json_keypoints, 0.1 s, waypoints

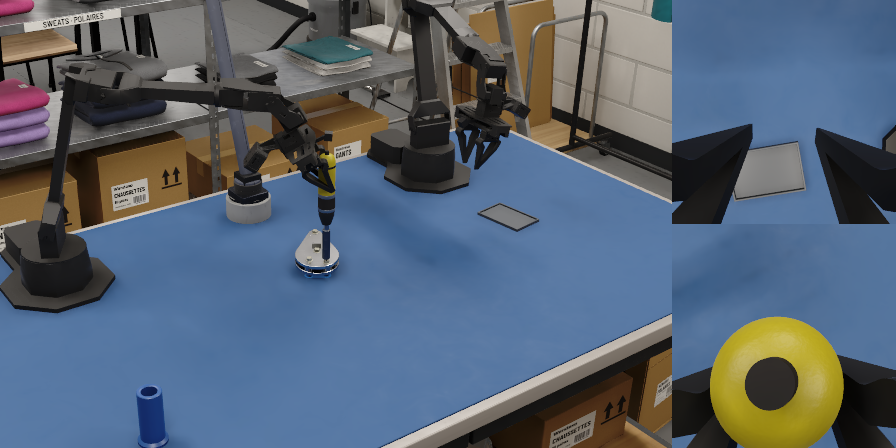R 327 -13 201, 25 44 -86, 87 -50 0, 33. L 306 382 148, 0 -18 -98, -99 11 -2, 40. Camera 1790 -1032 1016, -73 52 -45, 58 82 1
{"right": {"points": [296.8, -65.0, 305.1, 303.8, 0.5, 201.3, 350.1, -26.1, 201.4]}, "left": {"points": [305.6, 404.1, 266.2, 276.0, 385.7, 147.5, 335.7, 378.9, 148.8]}}

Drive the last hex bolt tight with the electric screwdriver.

{"right": {"points": [290.5, -72.7, 320.3, 300.0, -7.8, 216.9, 342.6, -32.6, 216.9]}, "left": {"points": [306.7, 402.7, 266.1, 276.0, 385.9, 147.5, 335.7, 378.8, 148.2]}}
